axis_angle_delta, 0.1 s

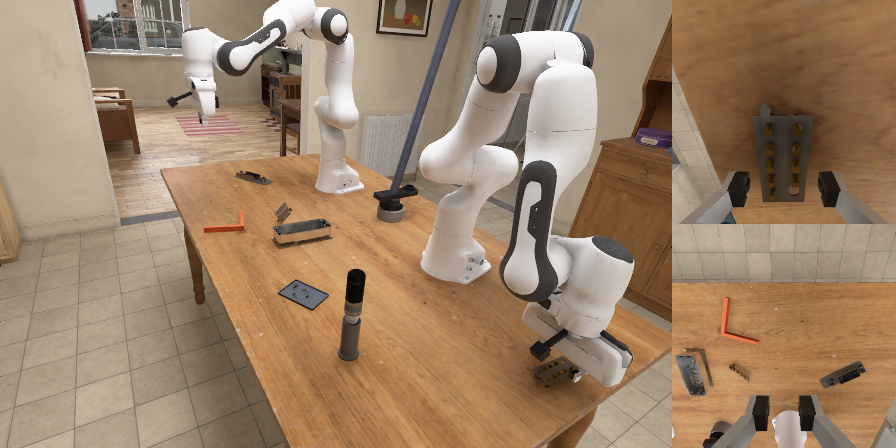R 600 -329 329, 0 0 -100, 0 -100 0, 24. L 143 778 39, 1 0 -100, -8 -100 0, 57. Camera 879 1028 630, -47 -76 -45, -87 50 6

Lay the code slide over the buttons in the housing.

right position: 0.0 0.0 0.0
left position: -0.1 0.0 -1.5; rotation: 0.63 0.75 0.20 0.2
